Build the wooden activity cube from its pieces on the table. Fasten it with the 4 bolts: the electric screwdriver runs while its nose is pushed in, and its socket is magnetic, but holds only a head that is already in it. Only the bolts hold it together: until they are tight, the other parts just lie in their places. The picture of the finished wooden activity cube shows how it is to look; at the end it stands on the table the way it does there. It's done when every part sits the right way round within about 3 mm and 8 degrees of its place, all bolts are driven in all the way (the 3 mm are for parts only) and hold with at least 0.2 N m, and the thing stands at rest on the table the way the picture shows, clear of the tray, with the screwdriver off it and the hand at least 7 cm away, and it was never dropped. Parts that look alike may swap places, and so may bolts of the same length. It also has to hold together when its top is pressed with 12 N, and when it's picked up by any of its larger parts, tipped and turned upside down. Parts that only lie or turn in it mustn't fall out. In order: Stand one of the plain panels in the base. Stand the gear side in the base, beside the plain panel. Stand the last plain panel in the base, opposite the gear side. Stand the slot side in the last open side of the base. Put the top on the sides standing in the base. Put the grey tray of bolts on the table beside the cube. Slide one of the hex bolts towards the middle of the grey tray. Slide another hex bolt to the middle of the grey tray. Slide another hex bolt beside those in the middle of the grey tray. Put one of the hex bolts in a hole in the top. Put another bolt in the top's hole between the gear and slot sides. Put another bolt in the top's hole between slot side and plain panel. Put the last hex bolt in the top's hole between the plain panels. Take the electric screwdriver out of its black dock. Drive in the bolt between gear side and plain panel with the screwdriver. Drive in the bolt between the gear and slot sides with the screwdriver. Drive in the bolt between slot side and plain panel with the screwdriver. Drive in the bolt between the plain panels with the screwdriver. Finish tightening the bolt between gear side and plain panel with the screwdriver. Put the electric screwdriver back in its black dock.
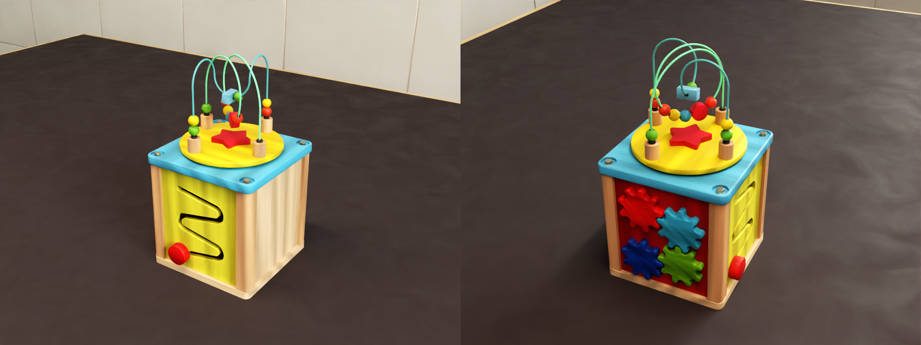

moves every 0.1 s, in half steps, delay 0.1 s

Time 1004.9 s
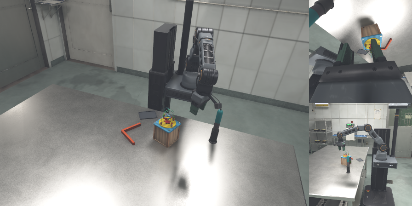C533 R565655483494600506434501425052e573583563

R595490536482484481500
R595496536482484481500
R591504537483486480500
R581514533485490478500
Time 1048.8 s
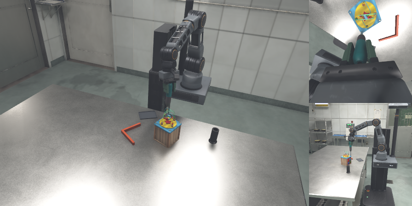C533 R527649511509598481411500454030e563572589

hold
hold
R500506500
R500508500
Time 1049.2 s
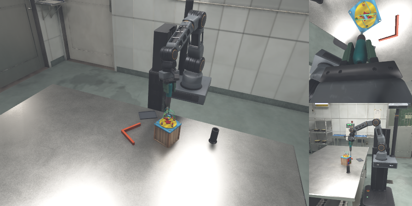C533 R527649512509598481411500454030e563572589

hold
hold
hold
hold
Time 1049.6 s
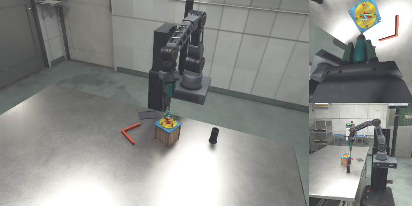C533 R527649512509598481411500454030e563572589

hold
hold
hold
hold
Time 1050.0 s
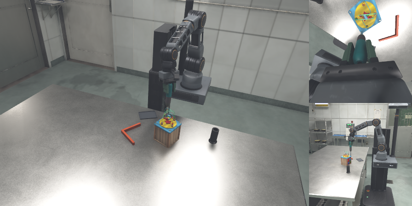C533 R527649512509598481411500454030e563572589

hold
hold
hold
hold
